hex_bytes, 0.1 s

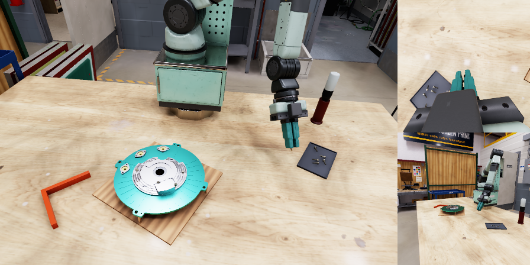R 289 482 561, 14 77 -63, -98 0 -22, 8. Camera 600, 2 62 78, 100 -3 0

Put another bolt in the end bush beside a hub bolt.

82A8FB79F7E077380CFFF
